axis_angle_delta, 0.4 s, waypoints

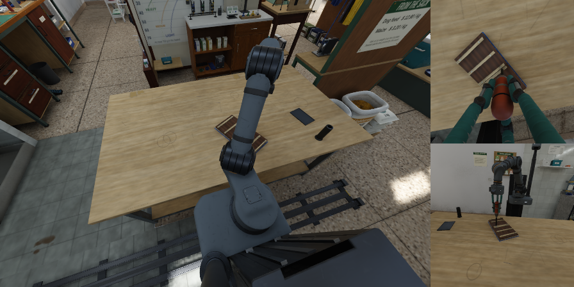R 536 -228 180, 1 -1 -100, 49 -87 1, 33. Base. Camera 7 149 762, 54 -16 -83, -29 -96 0

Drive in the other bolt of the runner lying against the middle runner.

position: -0.1 0.0 -0.5; rotation: 0.45 0.75 -0.48 0.6; gripper: 0.0
base: 0.0 0.0 0.0
